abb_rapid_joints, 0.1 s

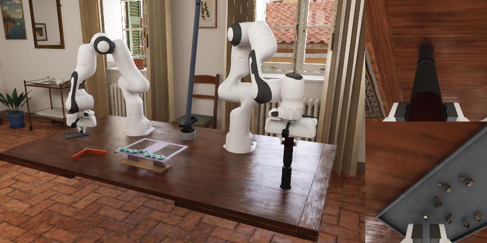R joints -18 22 -28 155 63 12 58, 238 -669 24, 0 0 -100, 26 -96 0, 8. L joints -3 2 -40 137 2 42 -44, 425 694 207, -1 0 -100, -1 -100 0, 37. Camera 1797 916 669, -85 -45 -27, -46 89 -1
T_ROB_R: MoveAbsJ [-17.8,22.1,-28.4,154.8,62.6,12.0,58.3], vmax, fine, tool0;
T_ROB_R: g_MoveTo 7.6;
T_ROB_L: MoveAbsJ [-3.0,2.0,-39.6,137.1,1.6,41.6,-43.7], vmax, fine, tool0;
T_ROB_L: g_MoveTo 37.4;

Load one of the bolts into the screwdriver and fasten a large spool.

T_ROB_R: MoveAbsJ [-18.8,22.9,-27.2,154.2,64.2,11.7,56.9], vmax, fine, tool0;
T_ROB_R: g_MoveTo 8.8;
T_ROB_L: g_MoveTo 27.4;
